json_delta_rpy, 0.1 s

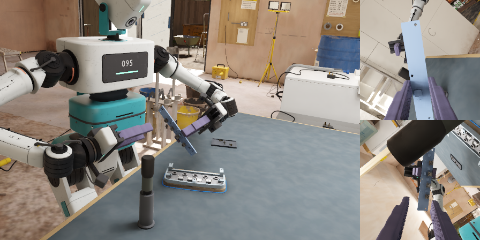R 393 -143 236, -1 100 2, -71 0 -71, 39. L 418 2 196, 0 -99 -17, -69 13 -72, 30. Base. Camera 1008 -716 566, -61 72 -33, 75 66 6

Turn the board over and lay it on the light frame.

{"right": {"position": {"x": 0.0, "y": -0.5, "z": 0.0}}, "left": {"position": {"x": 3.3, "y": 4.8, "z": -9.4}, "rotation": {"roll": 6.6, "pitch": -0.6, "yaw": -0.2}, "grip": 0.22}}
